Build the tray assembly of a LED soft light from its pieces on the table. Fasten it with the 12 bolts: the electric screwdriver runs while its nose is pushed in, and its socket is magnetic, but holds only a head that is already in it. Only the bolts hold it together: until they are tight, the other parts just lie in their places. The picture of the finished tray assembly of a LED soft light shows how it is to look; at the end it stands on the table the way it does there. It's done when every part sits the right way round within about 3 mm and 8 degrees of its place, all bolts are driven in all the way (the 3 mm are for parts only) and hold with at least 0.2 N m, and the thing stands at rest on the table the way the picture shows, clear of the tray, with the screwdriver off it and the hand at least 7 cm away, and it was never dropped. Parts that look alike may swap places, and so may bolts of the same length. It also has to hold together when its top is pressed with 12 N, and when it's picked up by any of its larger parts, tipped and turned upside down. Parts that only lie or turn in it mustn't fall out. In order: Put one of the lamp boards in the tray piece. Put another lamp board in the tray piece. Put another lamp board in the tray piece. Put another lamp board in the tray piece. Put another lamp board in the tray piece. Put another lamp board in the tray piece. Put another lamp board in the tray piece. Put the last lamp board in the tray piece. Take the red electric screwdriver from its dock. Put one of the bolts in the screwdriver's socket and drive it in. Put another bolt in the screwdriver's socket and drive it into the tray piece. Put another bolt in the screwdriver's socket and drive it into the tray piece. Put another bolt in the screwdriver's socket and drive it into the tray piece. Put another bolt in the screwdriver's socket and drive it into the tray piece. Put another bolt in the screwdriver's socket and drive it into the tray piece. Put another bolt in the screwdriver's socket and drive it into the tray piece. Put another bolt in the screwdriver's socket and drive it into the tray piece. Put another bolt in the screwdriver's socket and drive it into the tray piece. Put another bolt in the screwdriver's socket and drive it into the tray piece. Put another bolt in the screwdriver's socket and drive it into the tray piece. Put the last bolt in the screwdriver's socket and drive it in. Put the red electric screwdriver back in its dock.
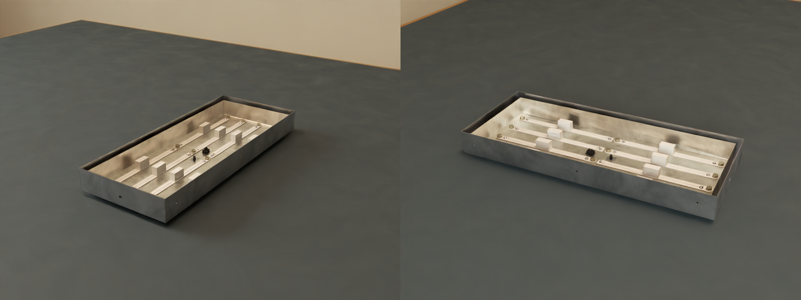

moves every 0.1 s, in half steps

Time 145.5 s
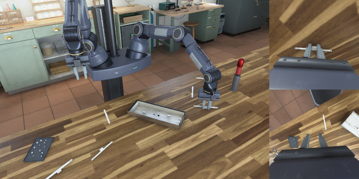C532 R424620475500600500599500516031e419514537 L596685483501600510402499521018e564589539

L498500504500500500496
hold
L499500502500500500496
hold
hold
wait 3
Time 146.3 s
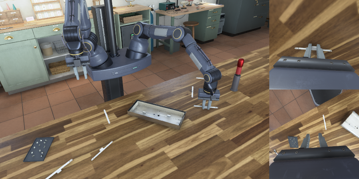C532 R424620475500600500599500516031e419514537 L596685483501599510402499521017e564589539

L499498502496500500500
L499492502486500503500
L499486502474500505500
L498484504465500507500
L498488504455500510500
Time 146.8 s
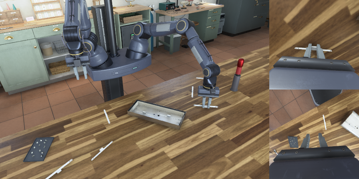C532 R424620475500600500599500516031e419514537 L596683484498600493402500521017e570581546

L500492504450500512500
L501492503450500512500
L501492503450500512500
L498494504450500512500
L500496506451500510500
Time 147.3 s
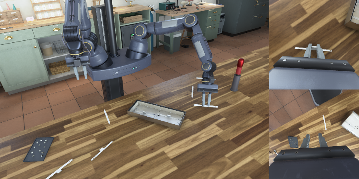C532 R424620475500600500599500516031e419514537 L597682484488584446402499521017e585581571

L500498506452500511500
L500502506459500509500
L502504505469500507514
L501502503482500501513
hold
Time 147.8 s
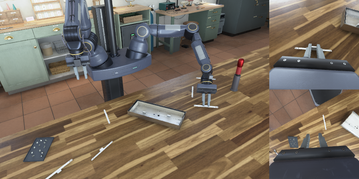C532 R424620475500600500599500516031e419514537 L597682485484565426402500521017e592600592

hold
hold
hold
L497498501502500501500
L496496498512500498500
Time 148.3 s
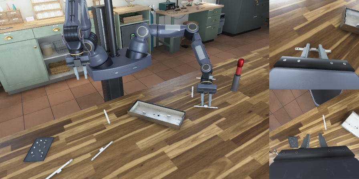C532 R424620475500600500599500516031e419514537 L597682485484565426402500521030e592600592

L496494498524500495500
L494494498533500492500
L497498503541500491500e468420409
L500498504542500491500
L501500507545500490500
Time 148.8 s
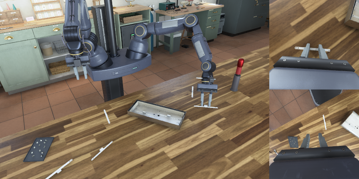C532 R424620475500600500599500516031e419515537 L597682486489587452402499521030e586582573

L501502507545500490500
L501502509545500490500
L501502509545500490500
L501500507541500489500
L500498506536500491500
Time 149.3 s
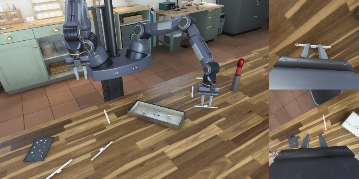C532 R424620475500600500599500516031e419515537 L597682487497599490402500521030e573577552

L498498506526500493500
L497498503514500497500
hold
hold
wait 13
L501500503
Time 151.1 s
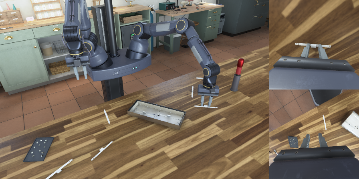C532 R424620475500600500599500516031e419515537 L597682487499600499402499521030e569580546

L503504503
L505508504
L503508503
L501506503
hold
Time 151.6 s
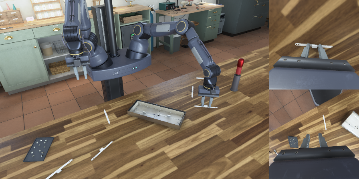C532 R424620475500600500599500516031e419515537 L598684488499600499402499521030e570581546

hold
L499498502500500500496
hold
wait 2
L497498501500500500496
hold
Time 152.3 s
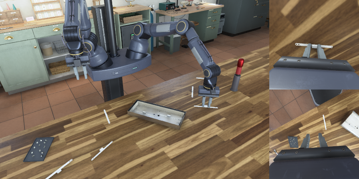C532 R424620475500600500599500516031e419515537 L598684488499600499402499521022e570581546

L499498502500500500496
hold
L499498502500500500496
hold
L498498499500500500496
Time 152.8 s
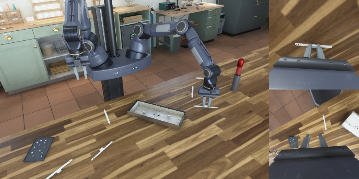C532 R424620475500600500599500516031e419515537 L598684488499600500402499521017e570581546

hold
hold
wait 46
L499494502
L501478503
L500456500
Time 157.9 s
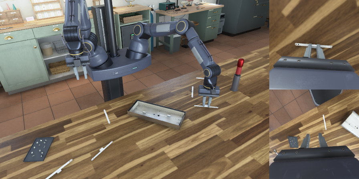C532 R424620475500600500599500516031e419515537 L598683488499600500402499521017e570580546

L488428497500502500500
L471414492500504500500
L439432480500508500500
L412462466500510500500
L396484453500512500500
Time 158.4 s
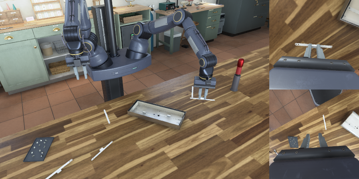C532 R424620475500600500599500516031e419515537 L587666483499600499403500526017e564567546

L396496449500512500500
L399502450500512500500
L398498452499514502500
L396496453499514502500
L392496452498512499500
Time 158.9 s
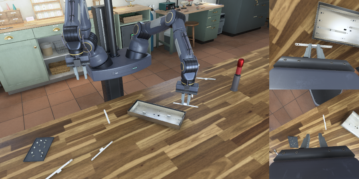C532 R424620475500600500599500516031e419515537 L559666469499600499407499537017e552567536

L397496456498512499500
L406496462500512500500
L426508470500510500500
L446524480
L473536491497502501500
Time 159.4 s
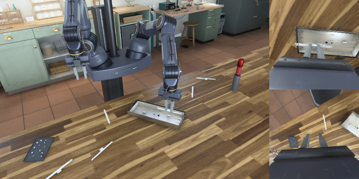C532 R424620475500600500599500516031e419515537 L537668460499600500411500545017e539571528

L490536498499502502500
L501522503
hold
L501498503
hold
hold
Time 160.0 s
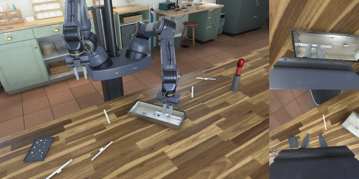C532 R424620475500600500599500516031e419515537 L536673459499600499411499546017e539574526

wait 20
L499500502
L499512502
L500526504
L500532504
L500530504
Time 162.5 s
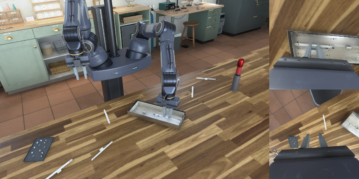C532 R424620475500600500599500516031e419515537 L536679459498600500411499546017e539577526

L501524503
L501514503
L499508502
L499504502
L499502502
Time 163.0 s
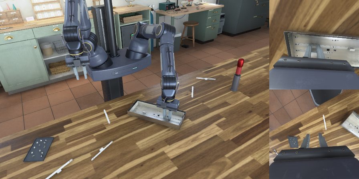C532 R424620475500600500599500516031e419515537 L536682459499600499411499546017e538580525

L500502504
hold
L498500504500500500500
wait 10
L498500504500500500515
L498500504500500500513
hold
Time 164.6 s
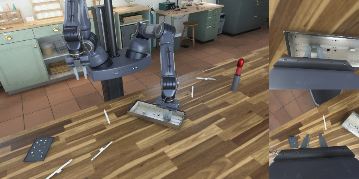C532 R424620475500600500599500516031e419515537 L536682459499600499411500546017e538580525

hold
hold
hold
hold
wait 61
R503502497500508500500 L501484503
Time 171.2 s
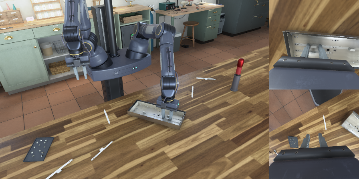C532 R424620475500600500599500515031e419515537 L536682460499600499411500546030e538580525

R508510486500518500500 L501464503
R511520472500534500500 L505438509500496500500
R517528459503548499500 L509418521500492500500
R520536446503564499500 L517412544500482500500
R522544435503574499500 L523424570502474501500e530412553
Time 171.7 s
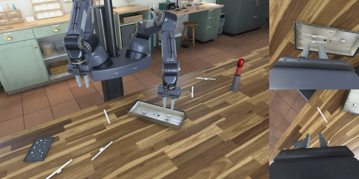C532 R428628464500600502596500473031e435519525 L538664466499600499407500537030e540565531

R527548429501580498500 L531434588502466501500
R531550428502582496500 L535444599500464500500
R531550428502582496500 L538452604500462500500
R529552428500582496500e558576433 L540454603502462501500
R529554428499582497500 L540454598502462501500
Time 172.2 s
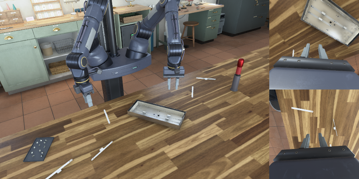C532 R437643444504600503551500414031e453536504 L548650492500600498400500504030e547542550

R530558426499582497500 L541454596502462501500
R530554426500582496500 L538454598502462501500
R526550424498582495500 L535456599502462501500
R527548423497582497500 L537454601502462501500
R528548425497582497500 L539452600502462501500
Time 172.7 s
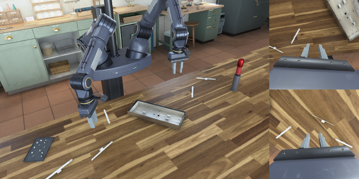C532 R445658424507600499477500403031e461558490 L558638518500600499405499469030e547528573

R527548433497572497500 L536454597502464501500
R524548445497560497500e509576471 L534458596500462500500
R518550460497544497500 L534456596500462500500
R509552478498526499500 L535452594502462501500
R505548489498514499500 L535454594502464501500
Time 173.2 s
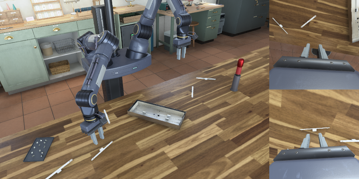C532 R450673412508600495439501421031e462576483 L567626543500600498421499438030e542520597

R502540496 L535460590502466501500
R499522497 L527470571503472499500
R500508500 L518480551503480499500
L509490525500490500500
L504496512500496500500
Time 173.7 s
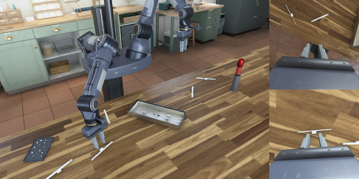C532 R450677412508600494438501422031e462580481 L573620557500600499434499425030e536518611

hold
hold
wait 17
R499500502
R498510504
R497522503
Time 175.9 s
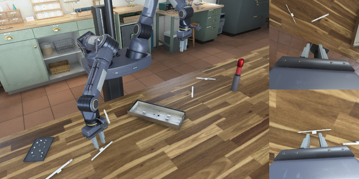C532 R450678412508600494438500422031e462581481 L573620557500600499434499425030e536518611

R497528503
R499526502500498500500
R499524502
R497520501
R499512502
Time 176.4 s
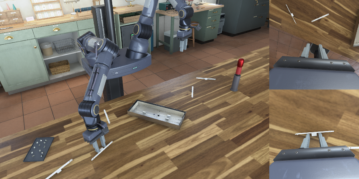C532 R450685412508600495439501421031e461585480 L573620557500600499434499425030e536518611

R499504502
hold
R499498502500500500496
hold
hold
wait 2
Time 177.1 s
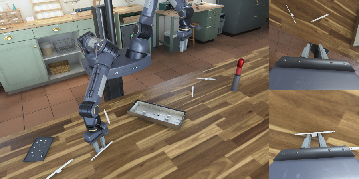C532 R450685412508600495439500421027e461585480 L573620557500600499434499425030e536518611

R499498502500500500496
hold
R497500501500500500496
hold
R499500502500500500496
hold
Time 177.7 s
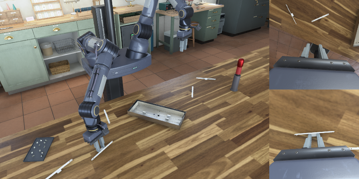C532 R450685412508600495439500421018e461585480 L573620557500600499434499425030e536518611

R499498502500500500496
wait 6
R499490502
R499472502502496505500
R499466502506486511500
R500476500510474519500
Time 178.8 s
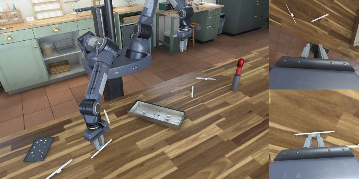C532 R450681412504600497442500418018e462584481 L573620557500600499434499425030e536518611

R497488497512464524500e511536500
R497494497514460525500
R497498497512460524500
R497498497509460525500
R500496496506460528500
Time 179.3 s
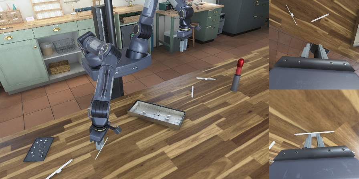C532 R449679411480598505475500403018e464592481 L573620557500600499434499425030e536518611

R503496499504462528500
R503496499501462529500
R501498498499462528500
R502498496498460527500
R501498498497460529500
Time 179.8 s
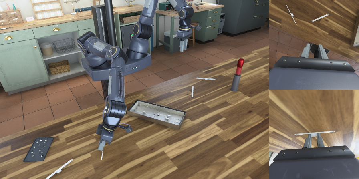C532 R450679410458591496507499400018e472598486 L573620557500600499434499425030e536518611

R500498500493460527500
R499500502492460525500e553520550
R500500500490460524500 Le502500496
R503502499489460526500
R503502497488464523500 L498498499
